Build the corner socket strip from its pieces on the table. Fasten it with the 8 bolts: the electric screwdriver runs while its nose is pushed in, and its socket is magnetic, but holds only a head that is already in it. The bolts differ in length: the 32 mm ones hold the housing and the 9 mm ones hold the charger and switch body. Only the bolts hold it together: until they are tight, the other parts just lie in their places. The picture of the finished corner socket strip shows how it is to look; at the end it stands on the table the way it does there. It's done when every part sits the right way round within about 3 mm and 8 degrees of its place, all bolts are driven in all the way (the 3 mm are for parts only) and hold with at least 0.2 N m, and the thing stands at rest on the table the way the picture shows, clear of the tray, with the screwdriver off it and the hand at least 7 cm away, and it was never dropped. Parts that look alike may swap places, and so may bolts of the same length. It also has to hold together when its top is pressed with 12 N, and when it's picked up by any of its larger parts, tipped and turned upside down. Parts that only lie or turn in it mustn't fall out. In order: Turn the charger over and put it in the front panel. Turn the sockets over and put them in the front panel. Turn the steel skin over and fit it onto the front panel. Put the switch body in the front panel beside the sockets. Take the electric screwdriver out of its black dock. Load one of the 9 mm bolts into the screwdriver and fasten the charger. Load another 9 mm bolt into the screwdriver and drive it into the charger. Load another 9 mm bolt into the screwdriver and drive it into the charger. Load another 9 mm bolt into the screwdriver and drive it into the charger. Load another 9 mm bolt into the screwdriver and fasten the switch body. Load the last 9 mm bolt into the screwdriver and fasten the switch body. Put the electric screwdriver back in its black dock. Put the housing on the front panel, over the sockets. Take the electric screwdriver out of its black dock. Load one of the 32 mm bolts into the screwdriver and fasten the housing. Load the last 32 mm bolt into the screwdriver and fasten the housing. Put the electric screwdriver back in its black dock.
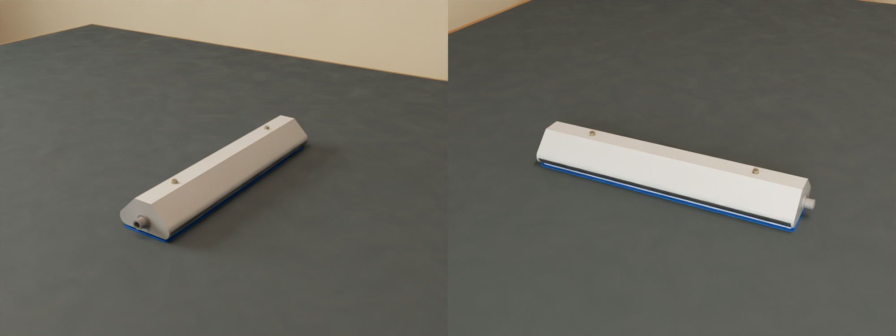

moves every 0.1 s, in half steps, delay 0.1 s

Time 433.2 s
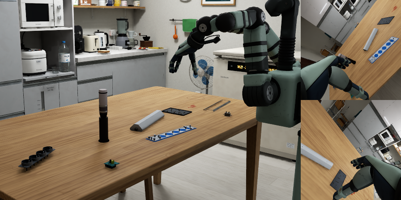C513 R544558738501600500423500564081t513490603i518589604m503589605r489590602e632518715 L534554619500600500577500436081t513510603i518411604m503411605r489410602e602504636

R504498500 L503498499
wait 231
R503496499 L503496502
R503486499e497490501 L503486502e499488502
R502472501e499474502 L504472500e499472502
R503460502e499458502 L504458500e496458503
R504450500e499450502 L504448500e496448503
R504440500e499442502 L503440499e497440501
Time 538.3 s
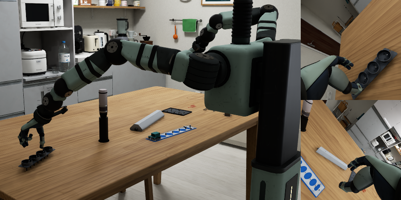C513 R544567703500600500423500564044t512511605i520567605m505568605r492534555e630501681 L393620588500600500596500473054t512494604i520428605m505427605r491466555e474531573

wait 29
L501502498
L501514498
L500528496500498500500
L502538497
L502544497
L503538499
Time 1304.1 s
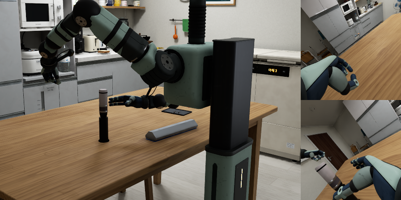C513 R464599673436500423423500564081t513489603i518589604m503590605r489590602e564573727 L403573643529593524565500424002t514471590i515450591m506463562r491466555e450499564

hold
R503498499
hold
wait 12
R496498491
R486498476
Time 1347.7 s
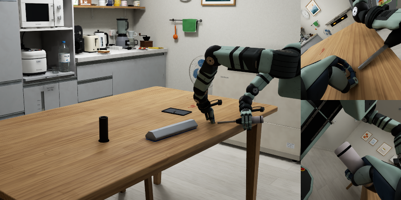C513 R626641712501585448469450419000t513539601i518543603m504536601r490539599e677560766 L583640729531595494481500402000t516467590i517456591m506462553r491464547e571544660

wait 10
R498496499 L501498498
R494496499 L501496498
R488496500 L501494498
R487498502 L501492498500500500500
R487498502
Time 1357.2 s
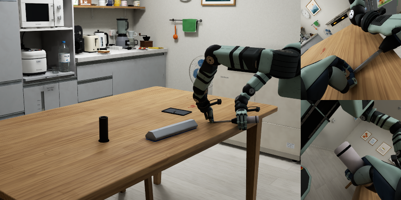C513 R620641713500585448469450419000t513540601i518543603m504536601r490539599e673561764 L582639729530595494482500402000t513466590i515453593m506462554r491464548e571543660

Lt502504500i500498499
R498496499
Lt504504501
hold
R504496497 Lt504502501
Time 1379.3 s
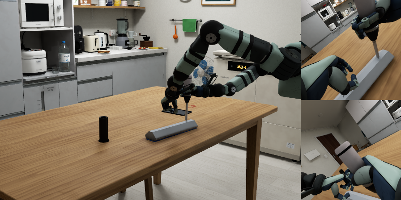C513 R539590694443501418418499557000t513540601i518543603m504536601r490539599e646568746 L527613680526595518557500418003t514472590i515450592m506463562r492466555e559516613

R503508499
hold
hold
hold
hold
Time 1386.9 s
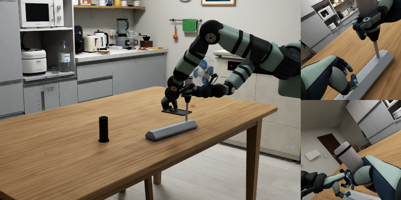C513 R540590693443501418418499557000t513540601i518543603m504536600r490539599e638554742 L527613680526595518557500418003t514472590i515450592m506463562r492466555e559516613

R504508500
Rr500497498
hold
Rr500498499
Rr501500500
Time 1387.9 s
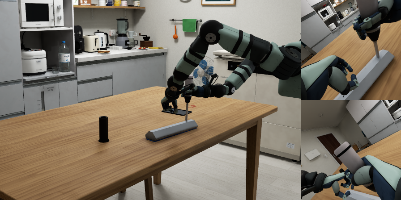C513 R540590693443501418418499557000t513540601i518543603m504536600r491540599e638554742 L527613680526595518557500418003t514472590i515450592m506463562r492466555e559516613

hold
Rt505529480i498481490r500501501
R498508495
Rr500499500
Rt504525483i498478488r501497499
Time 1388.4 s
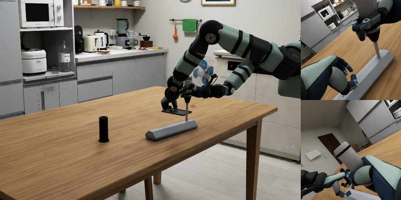C513 R539590692444501417417499556000t514542599i518545604m504535600r490541600e637555742 L527613680526595518558500418003t514472590i515450592m506463562r492466555e559516613

Rt504524484i498477487
hold
hold
hold
R512506507r500498499
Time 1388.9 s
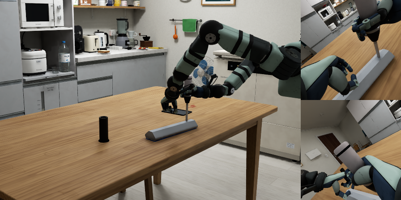C513 R540590692444501417417499556000t514542599i518545604m504535600r491540600e637555742 L527613680526595518558500418003t514472590i515450592m506463562r492466555e559516613

hold
Rt505526482i498479488r500499500
Ri498479489
R505508507
hold
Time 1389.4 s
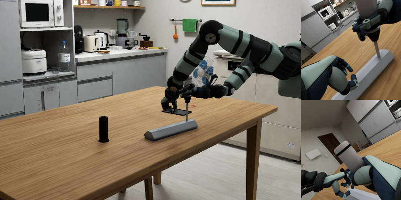C513 R540591692444501417417499556000t514543599i518545604m504535600r491540600e638555742 L527613680526595518558500418003t514472590i515450592m506463562r492466555e559516613

R504506500r500498499
Rm500498500
hold
R505508503
hold
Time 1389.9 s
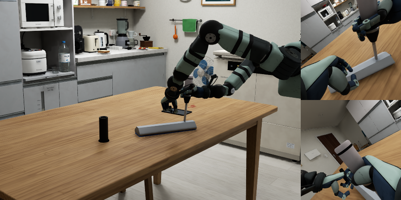C513 R540591693444501417417498556000t514543599i519545604m504534600r490542600e638555742 L527613680526595518557500418003t514472590i515450592m506463562r492466555e559516613

R507504499t505525483r500496498
hold
hold
Re475478475
Rr501497499
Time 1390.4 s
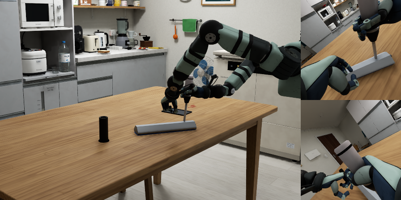C513 R540591694443501418418498557000t514543599i519545604m504534600r490541600e638555742 L527613680526595518557500418003t514472590i515450592m506463562r492466555e559516613

R503504495
Rm500498499
Rr500497499
R505508498
hold
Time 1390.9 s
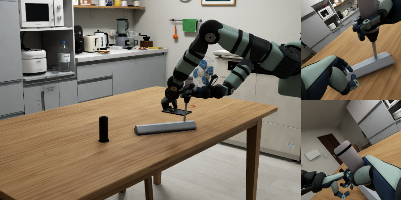C513 R540591693443501418418498557000t514543599i519545604m504534600r491542600e635551739 L527613680526595518557500418003t514472590i515450592m506463562r492466555e558516614

hold
hold
hold
hold
hold
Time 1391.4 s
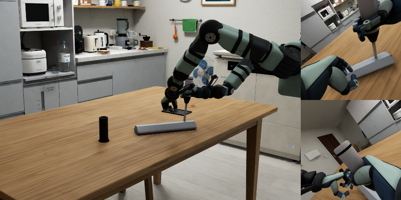C513 R540591693443501418418498557000t514543599i519545604m504534600r490542600e635551739 L527613680526595518557500418003t514472590i515450592m506463562r492466555e558516614

hold
hold
hold
Rt504525483r501496498
R505506498
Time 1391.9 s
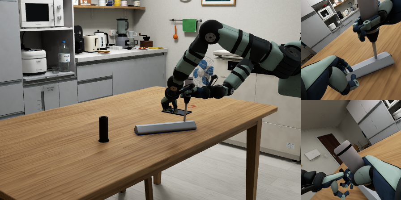C513 R540591693443501418418498557000t514543599i519545604m504534600r490542600e635552739 L527613680526595518557500418003t514472590i515450592m506463562r492466555e558516614

hold
R505508498r500498499
Rm500498498
Rr500499500
hold
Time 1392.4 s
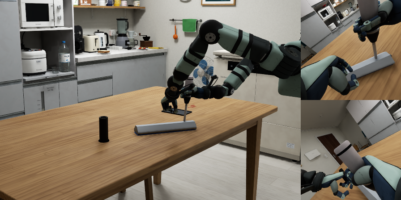C513 R540592693443501418418498557000t514543599i519545604m504534600r491541599e635552739 L527613680526595518557500418003t514472590i515450592m506463562r492466555e558516614

Rm500498499r500498499
Rr500497499
hold
R505508498
hold
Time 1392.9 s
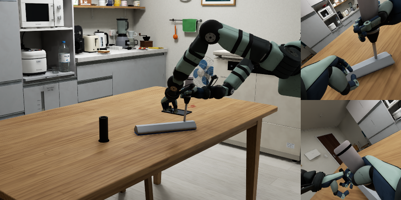C513 R540592693443501418418498557000t513543599i519545604m504534599r490542600e635552739 L527613680526595518557500418003t514472590i515450592m506463562r492466555e558516614

hold
hold
R504506497r500496498
hold
hold
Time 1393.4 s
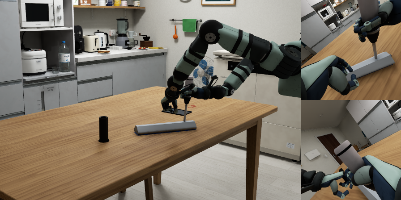C513 R540592693443501418418498557000t514543599i519545604m504534599r490542600e635552739 L527613680526595518557500418003t514472590i515450592m506463562r492466555e558516614

Rr501497499e493502492
hold
Rm500499500
Rr500498499
R505508498i498478488
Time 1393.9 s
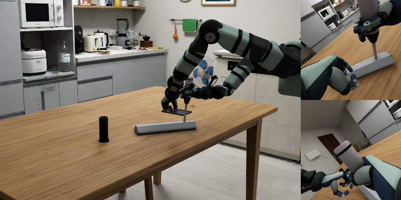C513 R540592693444501417417498556000t514543599i519545604m504534599r491542599e634551738 L527613680526595518557500418003t514472590i515450592m506463562r492466555e558516614

hold
hold
hold
Ri499478489
hold
Ri499478488
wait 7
R504502500
R504496500
R504492497
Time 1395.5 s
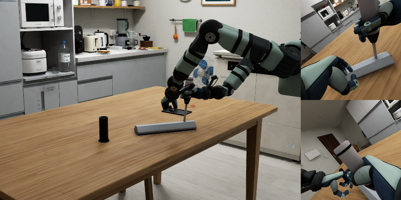C513 R540592693443501418418498557000t513543599i518546604m504534599r490542599e634551738 L527613680526595518557500418003t514472590i515450592m506463562r492466555e558516614

R504492497
R504490497
R505486498
R505484498
R505484498
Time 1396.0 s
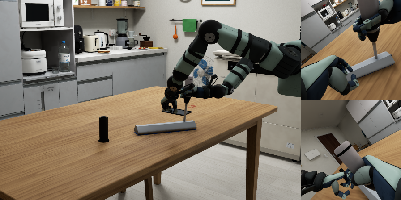C513 R540591693443501418417499556000t513543599i518545604m504534599r490542599e634550738 L527613681526595518557500418003t514472590i515450592m506463562r492466555e558516614

hold
R502494501r500499500
hold
hold
Rr500498500
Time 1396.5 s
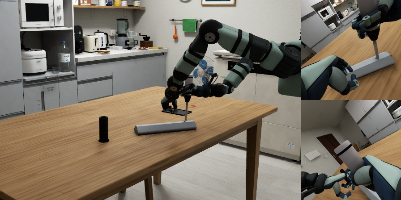C513 R540589693443500418418500557000t513543599i518546604m504534599r490541599e634549739 L527613680526595518557500418003t514472590i515450592m506463562r492466555e558516614

hold
Rr500497499
hold
Rr501497499
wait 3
Rr500498499
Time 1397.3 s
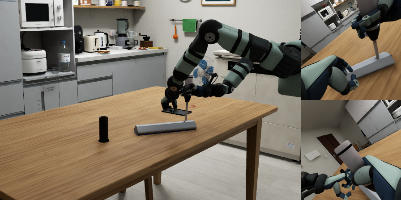C513 R540589693443500418418500557000t513543599i518546604m504534599r491541599e634549739 L527613680526595518557500418003t514472590i515450592m506463562r492466555e558516614

hold
hold
hold
hold
hold
hold
hold
hold
hold
hold
hold
hold
hold
Ri499477488
hold
hold
hold
Ri499477487
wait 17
R504492500 L503496499
R504474500 L502492501
R501458503501498498500 L500488504
R490456506499498497500 L497490505
R484470505497496496500 L496496507
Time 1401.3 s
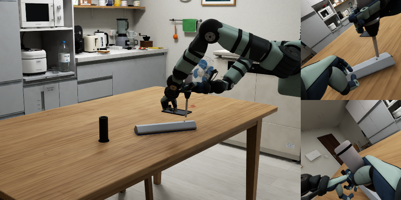C513 R540584693444500417417500556000t513543599i518545604m504534599r491540599e635545740 L527612681526595518557500418003t514472590i515450592m506463562r492466555e558515614

R486498504 L496504507502500501500
R496518503 L497506505
R502518501
R504502500
hold
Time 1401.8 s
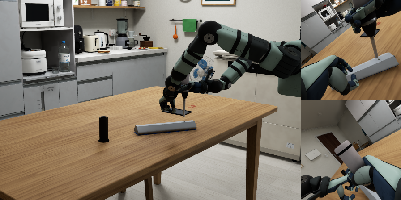C513 R537585694445500416416502555000t513543599i518545604m504534599r491540599e634546739 L525613682526595518557500418003t514472590i515450592m506463562r492466555e558517615

hold
hold
hold
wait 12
R505498503
R506498506r500499500
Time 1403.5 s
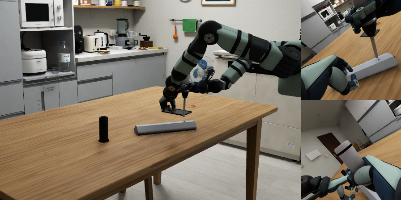C513 R537585694445500416416502555000t513543599i518545604m504534599r491540599e634546739 L525613682525595518557500418003t514472590i515450592m506463562r492466555e558516615

R508500507
R509504505
R508510502r500498499
R506514501
R505512498r500497499
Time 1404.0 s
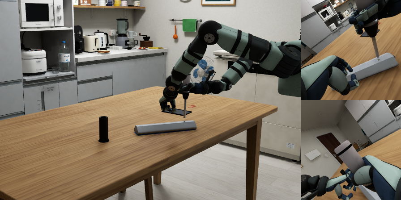C513 R538587695445500416416502555000t513543599i518545604m504534599r490541599e635547739 L525613682525595518557500418003t514472590i515450592m506463562r492466555e558516615

R505508498
R504502500
hold
Rr501497499
R503498499
hold
Rr500498499
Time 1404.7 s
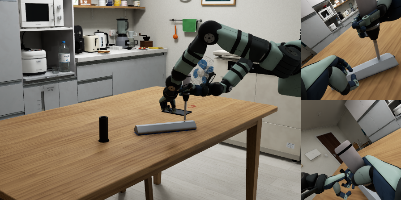C513 R538589695445500416416502555000t513543599i518545604m504534599r490540599e635549739 L525613682525595518557500418003t514472590i515450592m506463562r492466555e558516615

hold
Rt505524484m500500501
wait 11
R503498499
R502500501
hold
R504500500
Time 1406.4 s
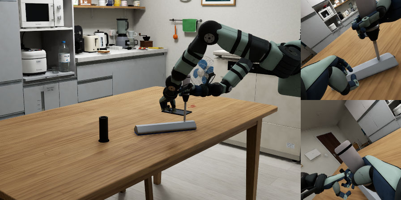C513 R538590695445500416416502555000t513543599i518545604m504534600r490540599e634549739 L525613682525595518557500418003t514472590i515450592m506463562r492466555e558516615

R504500500
R503500499
R503500499
hold
hold
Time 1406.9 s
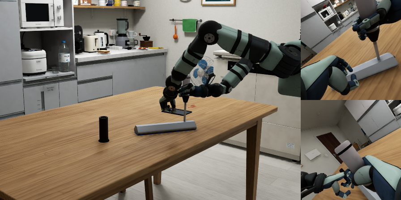C513 R538590695445500416416502555000t514543599i518545604m504534600r490540599e634550738 L525613682525595518557501418003t514472590i515450592m506463562r492466555e558516615

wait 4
R504500500
R503504502
R502506501
R503508499501500498500
hold
R504506500
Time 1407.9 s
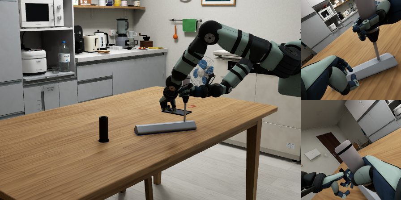C513 R538591695445500416416502555000t514543599i518545604m504534600r490540599e634550738 L525613682525595518557501418003t514472590i515450592m506463562r492466555e558517615

R504506500
R504508500
Rm500499500
R504506500
R504506500
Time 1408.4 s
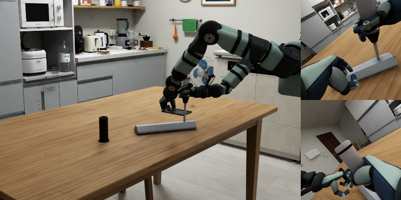C513 R538592695445501416416502555000t514543599i518545604m504534600r490540599e634551738 L525613682525595518557501418003t514472590i515450592m506463562r492466555e558517615

R503508502
R504508500
hold
R504508497
R503508499
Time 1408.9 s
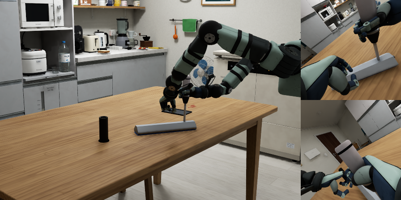C513 R538592695445501416416502555000t514543599i518545604m504534600r490540599e634551738 L525613682525595518557501418003t514472590i515450592m506463562r492466555e558517615

hold
R504508500
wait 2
Ri499477487e494508490
hold
R505504498
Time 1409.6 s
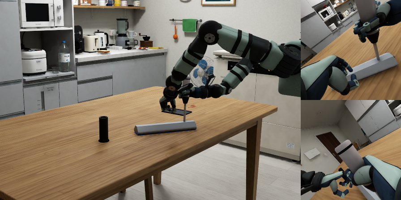C513 R538592695445501416416502555000t514543599i518545604m504534600r490540599e634551738 L525613682525595518557500418003t514472590i515450592m506463562r492466555e558516615

R504500500
R503496502
R503494499
R503492499
R505490498
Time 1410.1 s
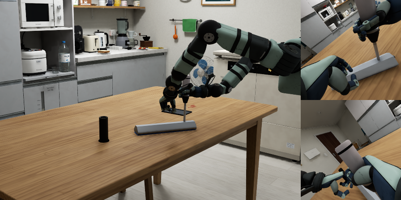C513 R538591695445501416416502555000t514543599i517545604m504534600r490540599e634549737 L525613682525595518557501418003t514472590i515450592m506463562r492466555e557516615

R504486500
R504484500
hold
R505494498t504524484
hold
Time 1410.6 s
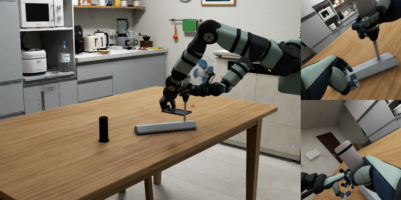C513 R538589695445500416416502555000t513543599i517545604m504534600r490540599e634548738 L525613682525595518557501418003t514472590i515450592m506463562r492466555e557516615

hold
hold
hold
hold
hold
hold
hold
hold
hold
hold
hold
hold
hold
Rm500500499
hold
hold
hold
Rm500500501
Rr501497499
hold
Rr500498499
Rr500499500
hold
Rr500498499
hold
hold
hold
hold
hold
hold
hold
Rm500501501
hold
hold
hold
hold
Rt505524484
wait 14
Rm500501502
hold
Ri499476486
hold
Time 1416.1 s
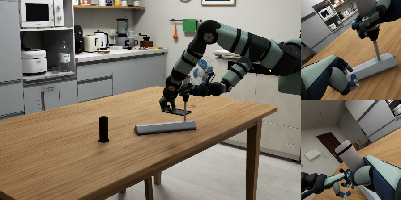C513 R538589695445500416416502555000t513543599i518545604m504533599r490540599e634548738 L525613682525595518557500418003t514472590i515450592m506463562r492466555e557516615

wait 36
Rr501499500
hold
Rr500499500
Rr500499500
hold
Rr500498499
hold
hold
hold
hold
hold
hold
hold
hold
hold
hold
hold
hold
hold
hold
hold
hold
hold
hold
hold
hold
hold
hold
hold
hold
hold
hold
hold
hold
hold
hold
hold
Rr501498499
hold
hold
R503492499r500500501
R504478500
R503468502t506525483
R503476502m500502501r500497499
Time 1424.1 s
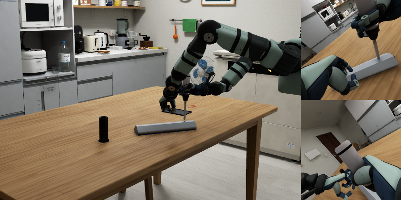C513 R538588695445500416416502555000t513543599i518545604m504533599r491541600e634547738 L525613682525595518557500418003t514472590i515450592m506463562r492466555e557516615

Rr500496498
Rt506524484
hold
R504496500
B501499500
B505496500
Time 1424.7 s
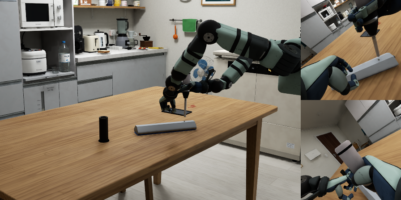C513 R538585696445500416416502555000t513543599i518545604m504534599r491540600e634544739 L525613682525595518557500418003t514472590i515450592m506463562r492466555e557516615

B511491500
B518486500
Rm500502502 B525480500
B532475500
L503498502 B538470500
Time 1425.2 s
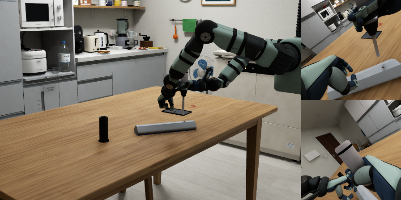C513 R536585706445500416416502555000t513543599i518545604m504534599r491540600e632544748 L523613693525595519557501418003t514472590i515450592m506463562r492466555e555516624

B543467500
B546463501
B549461501
B552459500
B554458500
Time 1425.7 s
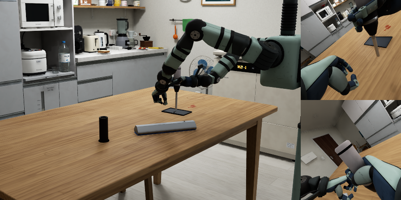C513 R529585736445500416416502555000t513543599i518545604m504534599r491540600e626544776 L516613722525595518558501418003t514472590i515450592m506463562r492466555e549516652

B554457500
B553457500
B552459500
B550461501
B546464501
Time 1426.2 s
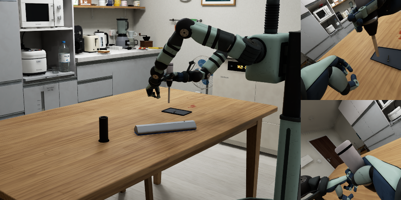C513 R521585768445500416416502555000t513543599i518545604m504534599r491540600e618544811 L509613755525595518558500418003t514472590i515450592m506463562r492466555e541516688

B541467500
B536471500
B531476500
B525481500
B518486500
